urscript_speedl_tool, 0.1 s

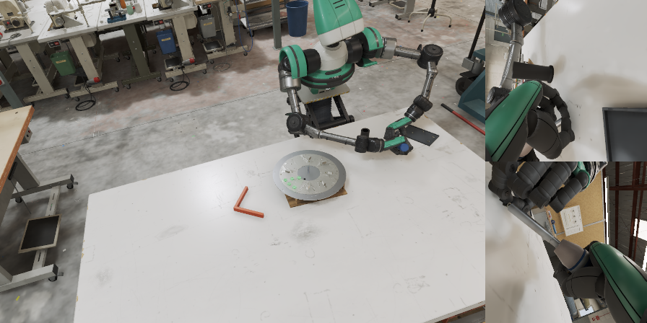R 606 1023 1104, 68 59 -44, 74 -55 39, 0, tips 35 64 103, 20 37 69, 6 36 69, -9 31 64, -22 30 62. L 583 1065 1235, -11 85 -52, 98 1 -21, 0, tips 17 -39 106, 20 -50 106, 7 -44 66, -10 -42 58, -21 -41 53. Base. Camera 1064, -8 66 75, 99 13 0

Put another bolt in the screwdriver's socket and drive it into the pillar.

speedl(in_tool([0.002, -0.009, -0.006, 0.00, 0.00, 0.00]), a=5) # right
rq_move(255) # right
set_thumb([0.000, 0.000, 0.000]) # right
set_index([0.000, 0.000, 0.000]) # right
set_middle([0.000, 0.000, 0.000]) # right
set_ring([0.000, 0.000, 0.000]) # right
set_little([0.000, 0.000, 0.000]) # right
speedl(in_tool([0.000, 0.000, 0.000, 0.00, 0.00, 0.00]), a=5) # left
rq_move(255) # left
set_thumb([0.000, 0.000, 0.000]) # left
set_index([0.000, 0.000, 0.000]) # left
set_middle([0.000, 0.000, 0.000]) # left
set_ring([0.002, 0.000, 0.013]) # left
set_little([-0.004, 0.001, 0.010]) # left
set_base([0.000, 0.000, 0.00])
